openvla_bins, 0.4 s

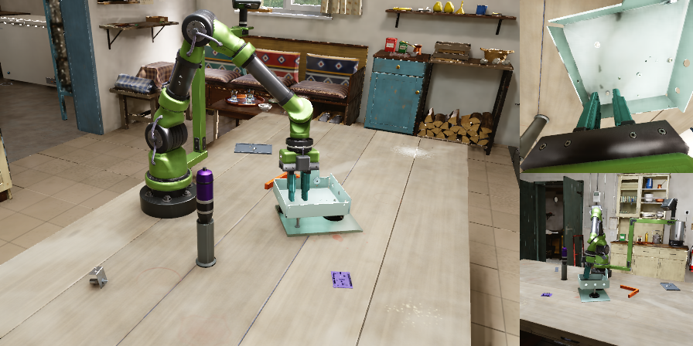R 100 59 1103, 0 97 26, 98 -5 18, 25. Camera 1361, 4 -91 -41

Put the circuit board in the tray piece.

148 125 89 135 137 133 132
